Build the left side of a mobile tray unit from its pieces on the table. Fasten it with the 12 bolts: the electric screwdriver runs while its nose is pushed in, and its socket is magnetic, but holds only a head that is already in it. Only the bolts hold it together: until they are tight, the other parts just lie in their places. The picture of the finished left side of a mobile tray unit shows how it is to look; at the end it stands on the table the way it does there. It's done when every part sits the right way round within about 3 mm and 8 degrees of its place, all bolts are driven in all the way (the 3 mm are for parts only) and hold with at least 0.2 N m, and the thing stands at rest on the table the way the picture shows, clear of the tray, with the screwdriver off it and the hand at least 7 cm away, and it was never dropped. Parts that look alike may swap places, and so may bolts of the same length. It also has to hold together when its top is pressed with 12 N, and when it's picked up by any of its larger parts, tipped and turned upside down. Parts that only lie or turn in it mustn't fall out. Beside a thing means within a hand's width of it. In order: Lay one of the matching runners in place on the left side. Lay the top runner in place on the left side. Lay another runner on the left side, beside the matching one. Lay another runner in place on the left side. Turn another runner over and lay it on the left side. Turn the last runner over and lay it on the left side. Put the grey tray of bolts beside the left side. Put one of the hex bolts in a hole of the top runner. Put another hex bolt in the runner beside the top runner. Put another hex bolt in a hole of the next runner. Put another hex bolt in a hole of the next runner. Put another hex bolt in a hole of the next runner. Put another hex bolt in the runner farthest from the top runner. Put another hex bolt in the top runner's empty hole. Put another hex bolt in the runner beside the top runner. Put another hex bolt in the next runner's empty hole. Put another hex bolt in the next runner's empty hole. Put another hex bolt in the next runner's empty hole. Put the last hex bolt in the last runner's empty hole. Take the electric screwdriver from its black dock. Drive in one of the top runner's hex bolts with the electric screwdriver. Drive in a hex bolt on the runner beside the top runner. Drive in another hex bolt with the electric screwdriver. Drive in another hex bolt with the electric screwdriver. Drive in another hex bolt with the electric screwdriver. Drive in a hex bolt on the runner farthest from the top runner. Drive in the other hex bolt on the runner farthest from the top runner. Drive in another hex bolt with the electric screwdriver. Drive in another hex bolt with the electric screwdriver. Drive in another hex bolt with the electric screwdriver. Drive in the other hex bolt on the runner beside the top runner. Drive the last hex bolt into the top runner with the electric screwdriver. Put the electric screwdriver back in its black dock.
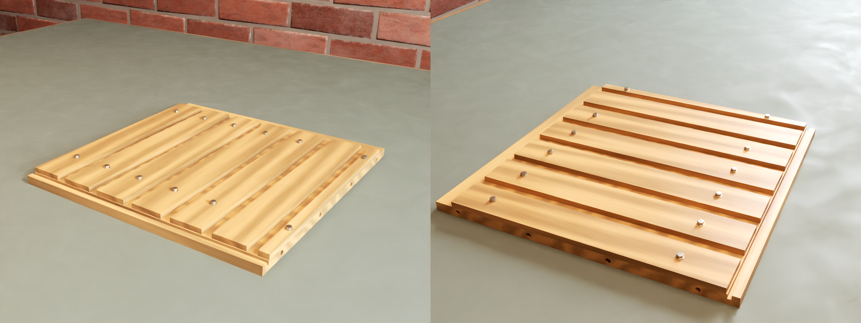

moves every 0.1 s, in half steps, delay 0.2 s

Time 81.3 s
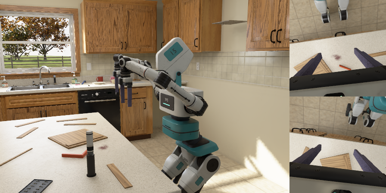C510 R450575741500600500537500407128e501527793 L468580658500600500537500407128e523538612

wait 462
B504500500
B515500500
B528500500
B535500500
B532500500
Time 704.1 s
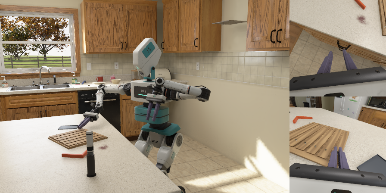C510 R369641737451538421415500552006e398583858 L507609665474591467422500562039e596568675

R500502500491500505500
R500502500
hold
hold
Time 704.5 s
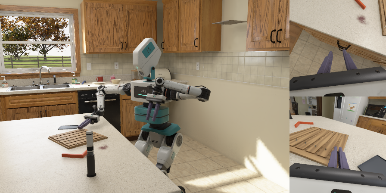C510 R369641738450528418415500552006e398584858 L506609664474591467422500562039e596568675

hold
hold
hold
hold
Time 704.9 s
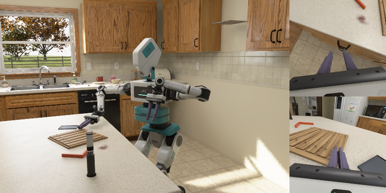C510 R369641738450528418415500552006e398584858 L506609664474591467421500562039e596568675

hold
hold
hold
hold
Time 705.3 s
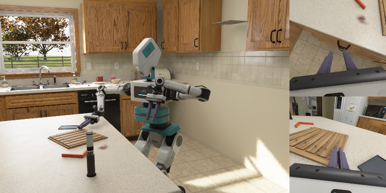C510 R369641738450528418415500552006e398584858 L506609664474591467422500562039e596568675

hold
hold
hold
hold
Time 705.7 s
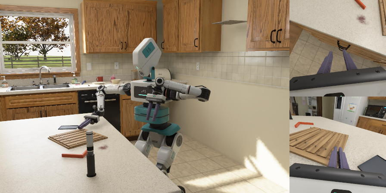C510 R369641738450528418415500552006e398584858 L506609664474591467422500562039e596568675

hold
hold
hold
hold
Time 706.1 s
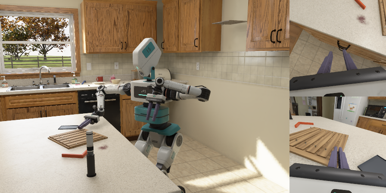C510 R369641738450528418415500552006e398584858 L506609664474591467422500562039e596568675

hold
hold
hold
hold
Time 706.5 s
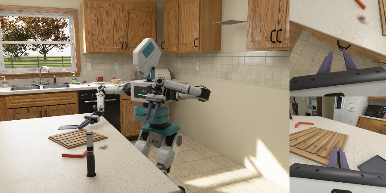C510 R369641738450528418415500552006e398584858 L506609664474591467422500562039e596568675

hold
hold
hold
hold
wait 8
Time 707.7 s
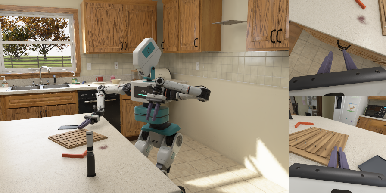C510 R369641738450528418415500552006e398584858 L506609664474591467422500562039e596568675

hold
hold
hold
hold
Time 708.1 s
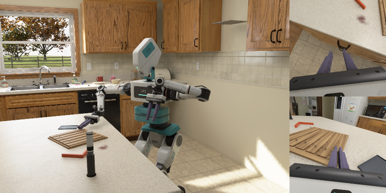C510 R369641738450528418415500552006e398584858 L506609664474591467422500562039e596568675

hold
hold
hold
hold
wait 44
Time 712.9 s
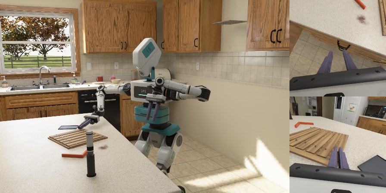C510 R369641738450528418415500552006e398584858 L506609664474591467422500562039e596568675

hold
hold
hold
hold
hold
R500500498500500500514
R500500498500500500508
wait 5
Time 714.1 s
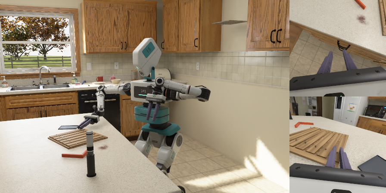C510 R369641738450528418415500552014e398585858 L506609664474591467421500562039e596568675

R500494502
R498484500500502500500
R486466498498508498500
R471454495495516495500
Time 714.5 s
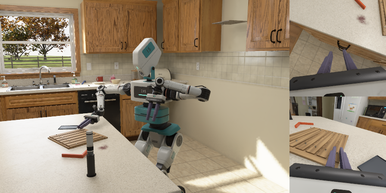C510 R369640738449528419415500553014e399584858 L506609664474591467422500562039e596568675

R457448491495528489500
R448452490498536482500
R463456494505536475500
R486460500512532468500
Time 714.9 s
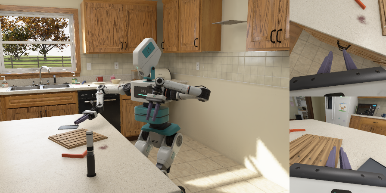C510 R360629736437531429427508568014e397585855 L506609664474591467421500562039e596568675

R520464502520522465500
R551466504528510463500
R576470509532498464500
R590472516534488468500
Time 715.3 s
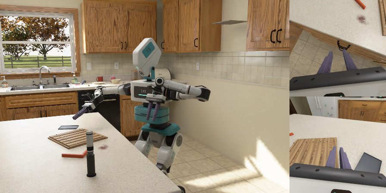C510 R364620736437556446443514581014e393585847 L506609664474591467421500562039e596568675

R595474523535480474500e486476463
R596476527535474476500
R592480531534472480500
R587480534530472482500
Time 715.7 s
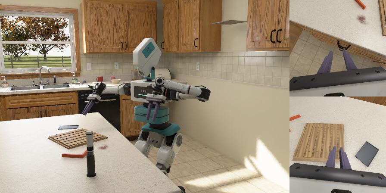C510 R384613741458580457434506575014e389580839 L506609664474591467421500562039e596568675

R568486528523478487500
R545492519517486492500
R523496509509492495500
hold
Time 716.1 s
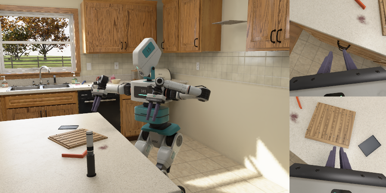C510 R400610747472590466422499563014e388577833 L506609665474591467422500562039e596568675

hold
R500502500
hold
B500500501
R500500496 L504500500 B500500506
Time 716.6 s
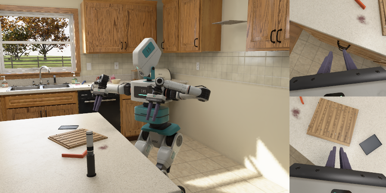C510 R401610748474591467421500562014e388577832 L506609664474591467422500562039e596568675

R503500488500498500500 L512500499500498500500 B500500514
R510500479500494500500 L524500497500494500500 B500500524
R513500470500492500500 L532500498500492500500 B500500534
R514500466500492500500 L536500500500492500500 B500500543
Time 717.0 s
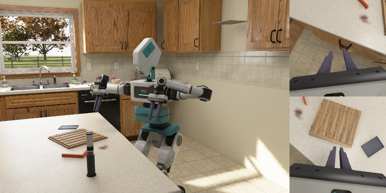C510 R403610740476591466417500556014e386577824 L514609664476591465418500557039e603569679

R516500468500492500500 L536500502500492500500 B500500551
R517500472500492500500 L532500502500492500500 B500500558
R517500476500494500500 L529500505500492500500 B500500564
R516500480500494500500 L525500505500494500500 B500500569
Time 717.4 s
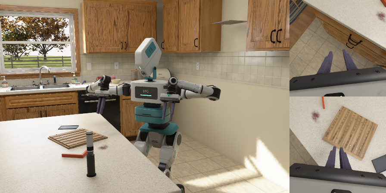C510 R417610716484591462407500537014e382578795 L541609666484591461407500538039e624570699

R514498482 L523500505500496500500 B500500573
R513498486498496500500 L519500506502496500500 B500500576
R511500491498496500500 L515500506502496500500 B500500578
R509500495e502494496 L509500505 B500500578
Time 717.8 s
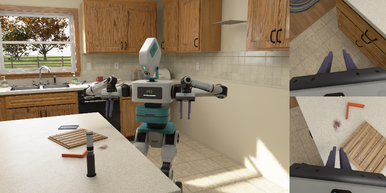C510 R439610692495591459401500512014e386578760 L573609676494591458401499512039e644572729

R504500498 B500500577
B500500575
R496502502 L498500498 B500500572
R493500505 L493500495 B500500568
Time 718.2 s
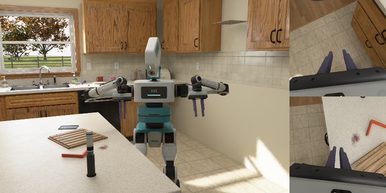C510 R466610675505591459401500487014e398577728 L600609693505591458401499487039e655571762

R487500506500502500500 L489500489500502498500 B500500562
R481500506500504500500 L486500486500506498500 B500500555
R477500507500506500500 L484500484500506500500 B500500548
R475500507500508500500 L484500480500506500500 B500500540
